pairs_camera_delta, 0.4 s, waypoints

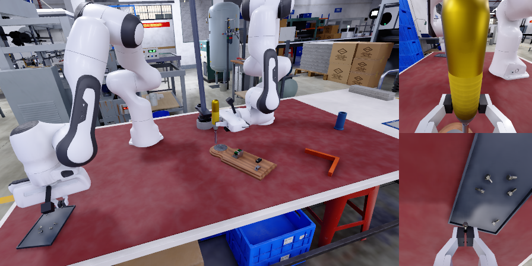R -463 235 676, 6 89 45, -92 22 -33, 3. L 78 -52 934, -96 16 -23, -27 -41 87, 33. Camera 519, -6 -90 -44

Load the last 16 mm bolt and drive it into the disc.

R: position x=+25 y=-10 z=+6 rotation rx=+0.5 ry=-2.3 rz=-6.9 grip=+3 | L: position x=+0 y=-1 z=-1 rotation rx=+0.2 ry=+0.4 rz=+0.5 grip=-33
